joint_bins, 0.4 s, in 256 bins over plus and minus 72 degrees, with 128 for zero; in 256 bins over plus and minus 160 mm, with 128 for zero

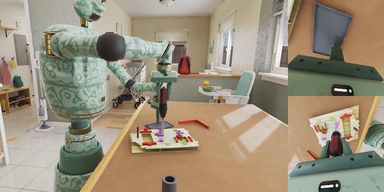R joints 93 34 -89 96 122 -108 -9, 498 -147 228, 0 1 -100, -96 -27 0, 34. L joints 39 16 -47 88 78 -125 130, 461 113 29, 0 0 -100, -67 75 0, 0. Torso joints 338. Base. Camera 536 -992 410, -15 97 -20, 99 15 0

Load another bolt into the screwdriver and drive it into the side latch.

126 128 128 128 125 130 127 57 128 128 128 128 128 128 128 0 128 128 128 128
